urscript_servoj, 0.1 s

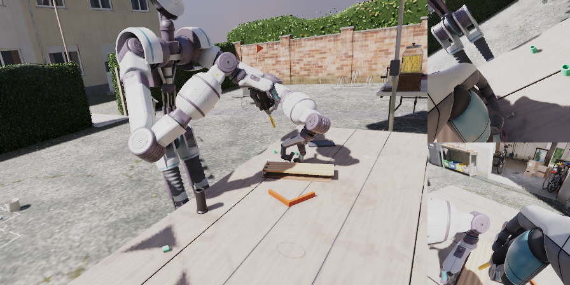R joints 40 29 -33 128 38 -88 52, 561 -4 1107, -2 38 -93, 98 18 5, 25, tips 22 36 153, 33 80 153, 8 82 153. L joints 63 26 -77 65 90 -105 -134, 593 172 787, -6 5 -100, 99 11 -6, 0, tips 24 -43 133, 27 -74 136, 9 -54 93. Torso joints 568. Base. Camera 1133 -1066 1352, -61 73 -31, 78 61 -11
servoj([0.6909, 0.5025, -0.5845, 2.2371, 0.6581, -1.5297, 0.9024]) # right
rq_move(202) # right
set_thumb([0.022, 0.036, 0.153]) # right
set_index([0.033, 0.080, 0.153]) # right
set_middle([0.008, 0.082, 0.153]) # right
servoj([1.0918, 0.4593, -1.3479, 1.1310, 1.5683, -1.8316, -2.3394]) # left
rq_move(254) # left
set_thumb([0.024, -0.043, 0.133]) # left
set_index([0.027, -0.074, 0.136]) # left
set_middle([0.009, -0.054, 0.093]) # left
set_torso([0.568])
set_base([0.000, 0.000, 0.0000])

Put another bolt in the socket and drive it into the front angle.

servoj([0.6925, 0.5026, -0.5846, 2.2379, 0.6588, -1.5324, 0.9030]) # right
rq_move(233) # right
set_thumb([0.023, 0.062, 0.144]) # right
set_index([0.031, 0.069, 0.150]) # right
set_middle([0.008, 0.067, 0.146]) # right
servoj([1.0903, 0.4602, -1.3509, 1.1317, 1.5649, -1.8319, -2.3465]) # left
set_base([0.000, 0.000, 0.0001])
